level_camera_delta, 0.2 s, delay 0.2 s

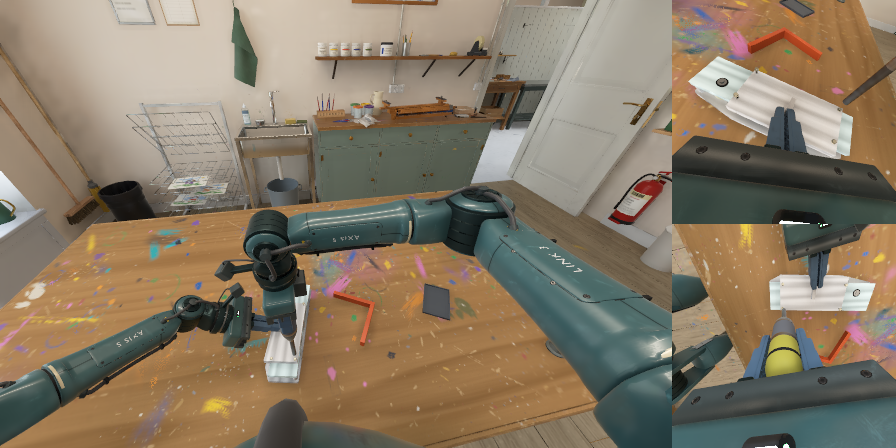R -98 426 264, 0 100 1, -21 -1 98, 34. L -160 585 340, 81 56 19, 23 1 -97, 3. Base. Camera 1402, 0 60 80, 100 0 0

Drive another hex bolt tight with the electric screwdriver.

R502475561500500500466 L499509497499500502504 B500500500
